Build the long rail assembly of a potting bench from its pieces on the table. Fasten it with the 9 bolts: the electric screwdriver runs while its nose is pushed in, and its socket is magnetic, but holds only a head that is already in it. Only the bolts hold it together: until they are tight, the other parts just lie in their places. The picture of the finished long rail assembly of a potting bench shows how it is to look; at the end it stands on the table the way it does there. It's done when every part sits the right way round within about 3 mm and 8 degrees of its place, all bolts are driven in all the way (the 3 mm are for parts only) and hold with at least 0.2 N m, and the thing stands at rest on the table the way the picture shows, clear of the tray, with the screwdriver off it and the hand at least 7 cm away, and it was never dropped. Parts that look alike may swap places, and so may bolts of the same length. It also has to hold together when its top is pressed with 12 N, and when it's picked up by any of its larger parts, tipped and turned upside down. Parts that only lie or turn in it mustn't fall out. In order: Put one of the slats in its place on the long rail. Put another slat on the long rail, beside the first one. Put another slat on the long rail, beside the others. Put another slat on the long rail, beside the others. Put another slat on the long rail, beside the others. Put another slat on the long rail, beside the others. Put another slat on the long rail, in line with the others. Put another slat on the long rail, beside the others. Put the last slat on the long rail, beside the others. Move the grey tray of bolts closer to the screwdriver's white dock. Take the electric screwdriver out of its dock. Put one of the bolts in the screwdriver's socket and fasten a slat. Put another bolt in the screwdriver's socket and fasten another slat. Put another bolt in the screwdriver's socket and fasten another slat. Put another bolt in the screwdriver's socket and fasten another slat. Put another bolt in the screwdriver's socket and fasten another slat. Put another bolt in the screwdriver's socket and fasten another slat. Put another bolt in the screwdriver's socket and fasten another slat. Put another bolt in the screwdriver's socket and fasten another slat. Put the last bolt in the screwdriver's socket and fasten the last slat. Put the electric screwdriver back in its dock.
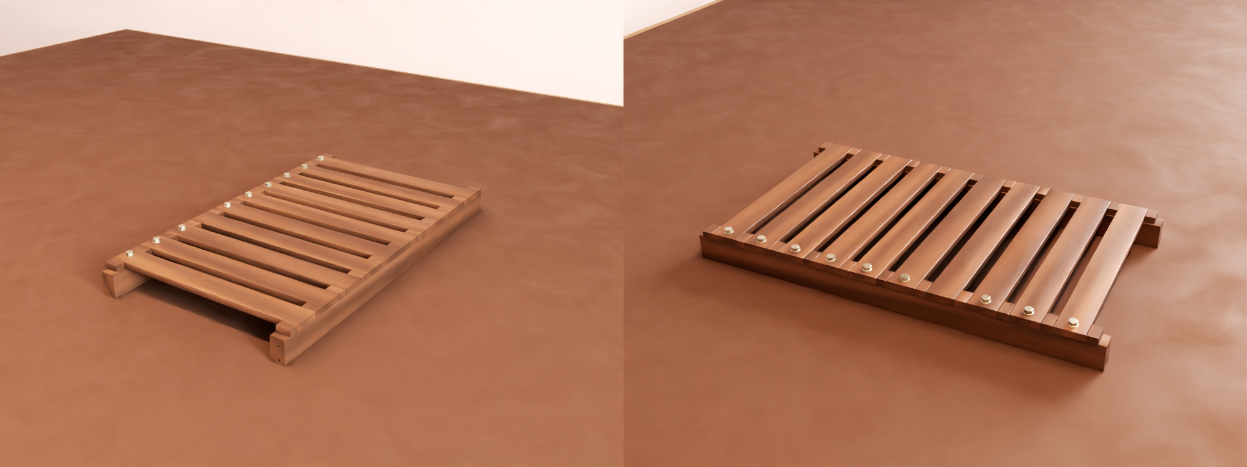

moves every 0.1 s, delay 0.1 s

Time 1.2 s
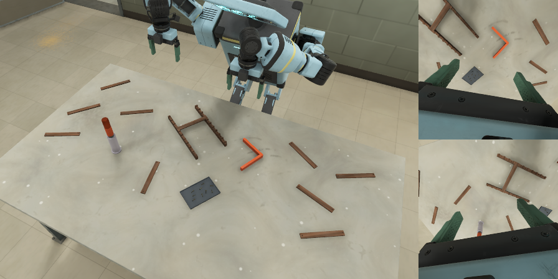C550 R451688526500600500590500457110e441640602 L532689469500600500591500458110e600668479

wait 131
R500498500 L500498500
R500492501e502491502 L500492501
R501483501499500500500e504481503 L500482501e501483503
R501475501e506473503 L501475501499500501500e501475504
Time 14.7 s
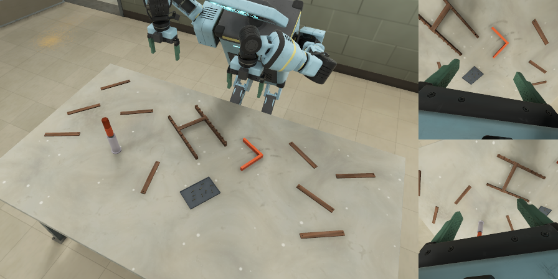C550 R451684526500600500590500457110e442636602 L532684469500600500591500458110e600664480

R500472501e506470502 L501472501e501472505
R500472500e505469501 L500471500e500471506
R500475500e503470500 L499474500e499473505
R499481499e501474500 L499482499e499480504
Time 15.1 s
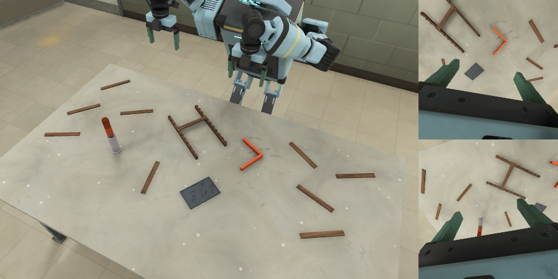C550 R452671526500600500590500457110e445624603 L532672470499600499591501458110e600652483

R499490499e499483498 L500492499501500499500
R499499498501500500500 L500500498
R499503499 L499503498
R500501500
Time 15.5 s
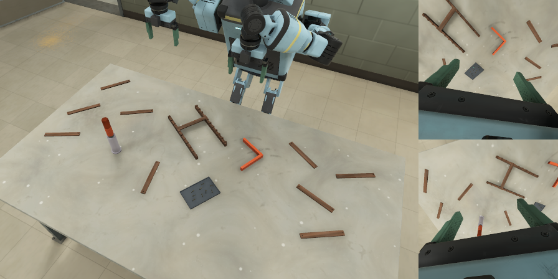C550 R451670526500600501590500457110e445620602 L532671469500600500591500458110e600650483

hold
hold
hold
hold
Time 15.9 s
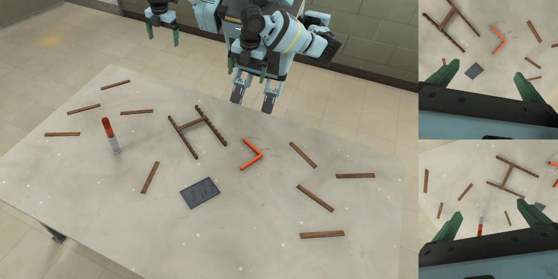C550 R451669526500600501590500457110e445620602 L532670469500600500591500458110e600649483

hold
hold
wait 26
R499500500
R496500502500501500500
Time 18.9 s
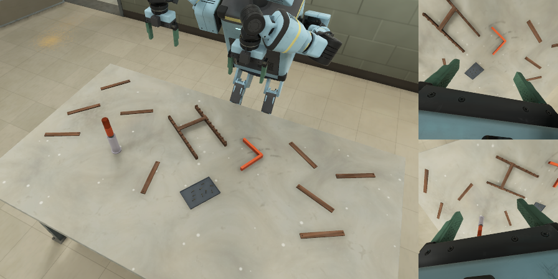C550 R451669526500600500591500457110e445619602 L532670469500600500591500458110e600649483

R492499505500503501500
R488498508499504501500
R483498510499505502500
R479499514499507502500
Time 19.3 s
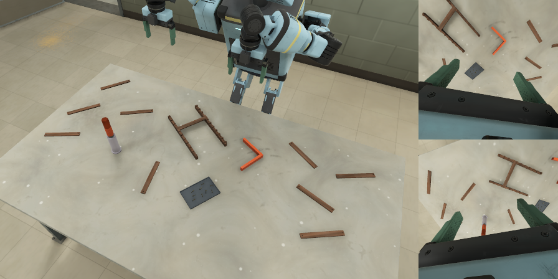C550 R446669529498600500588501452110e444620606 L532670469500600500591500458110e600649483

R475499517499508502500e496501519
R472499521499509502500
R469500524499511502500
R467503528499512502500e495508525
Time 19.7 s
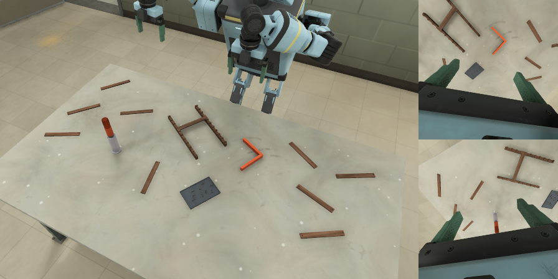C550 R434669538495600498580503440110e441622615 L532670469500600500591500458110e600649483

R466503531499513502500
R467505533499513501500e495511529
R467507534499514500500
R468510535499514499500e494516529
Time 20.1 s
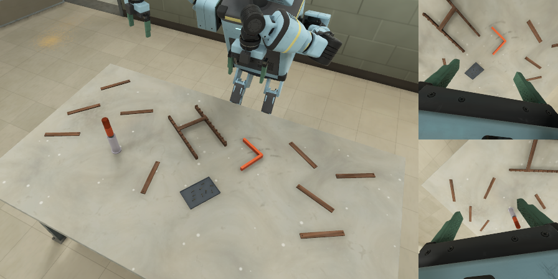C550 R421670550494600497569502427110e439626625 L532670469500600500591500458110e600649483

R469513535498514499500
R472515534498514498500e494520528
R475517532497514497500
R477518529497514496500e495524524
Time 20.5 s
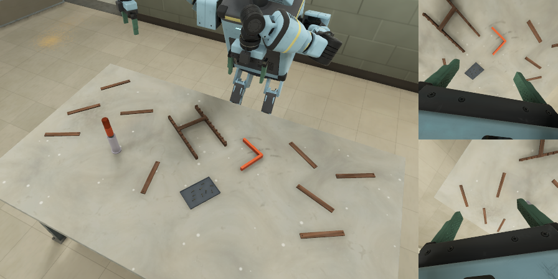C550 R407677567497600494549497413110e435637641 L532670469500600500591500458110e600649483

R479521526497513495500
R481523523497513495500
R484525519497512494500
R487526515497511494500e495527512
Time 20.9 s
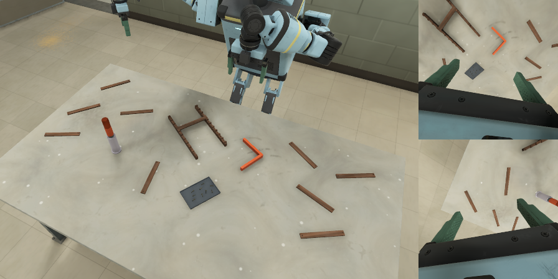C550 R399687577504599489531488406110e433649649 L532670469500600500591500458110e600649483

R490528510497510494500e494530509
R492529505497509493500e492531505
R494530501498507493500e491530501
R497530496499506493500e491529497
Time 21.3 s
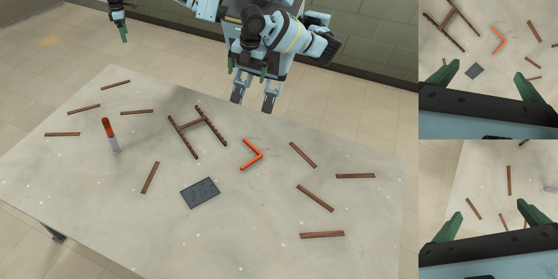C550 R395698579511598484518482403110e431659652 L532670469500600500591500458110e600649483

R500530490500505494500e491528492
R501527486500504494500e491526489
R503525483500502495500
R504521479500501496500
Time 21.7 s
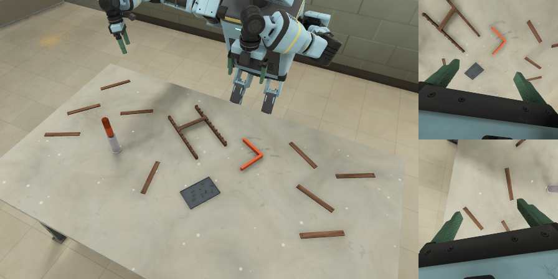C550 R395712573520596482509480402110e426673647 L532670469500600500591500458110e600649483

R506521477502501497500
R506516475502500498500e491517478
R506513474502499499500e492511477 Le499502499
R506510474502499500500e493506477
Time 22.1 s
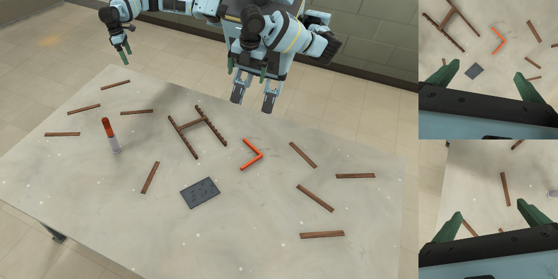C550 R398719563523596485508482402110e422680638 L532670469499600499591500458110e600649483

R507508473503499501500e493505476
R507503474503499502500
R506500476503498503500e495498477
R505499478503498504500
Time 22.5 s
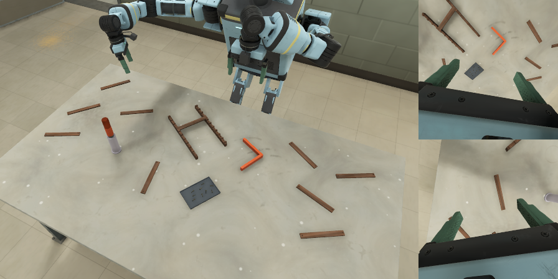C550 R401721552521597490511488401110e420681627 L532670469500600500591500458110e600650483

R504496479503499505500e497493479
R504496480503499504500e497491480
R502493482503499505500 Le501499501
R501493485503499505500e499492484
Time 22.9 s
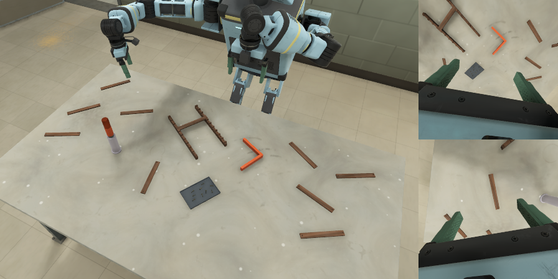C550 R402720543514599495513493401110e418679618 L532671469500600500591500458110e600651483

R501491486502500505500
R500492488502500505500e500488488
R500494490502500505500
R500492491501500505500e501491491
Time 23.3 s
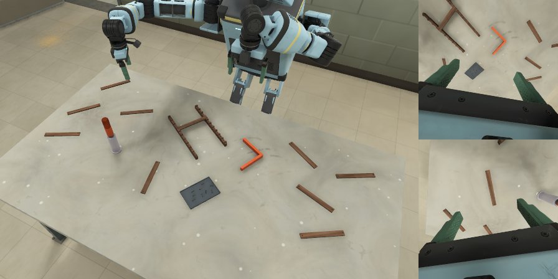C550 R402717538508600498514497401110e418675613 L532671469500600500591500458110e600650483

R500493493501500504500
R499495494501500504500
R499499496502500503500e500495494
R499495496
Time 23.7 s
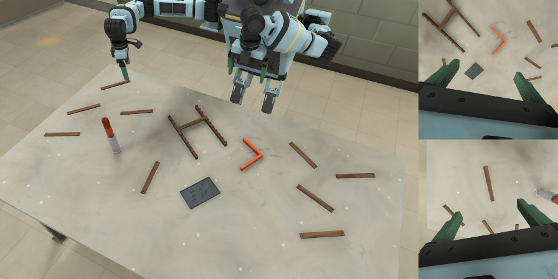C550 R402714535501600500514500401110e419671609 L532671469500600500591500458110e600649483

R500496499500500501500
hold
R500501500
hold
